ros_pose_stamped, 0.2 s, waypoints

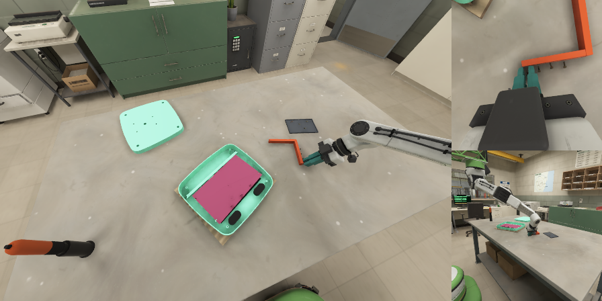R 701 -279 780, 21 52 -83, 93 -36 0, 9. Base. Head -20 56. Camera 509 171 1365, 52 -19 -83, -34 -94 0
pose: {position: {x: 0.7008, y: -0.2790, z: 0.7795}, orientation: {x: -0.789, y: -0.540, z: -0.243, w: 0.164}}
gripper: {position: 0.0091}
base: {forward: 0.0000, left: 0.0000, turn_left: 0.000}
head: {pan: -0.347, tilt: 0.979}

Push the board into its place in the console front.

pose: {position: {x: 0.7010, y: -0.2791, z: 0.7803}, orientation: {x: -0.789, y: -0.540, z: -0.242, w: 0.163}}
gripper: {position: 0.0096}
base: {forward: 0.0000, left: -0.0001, turn_left: 0.000}
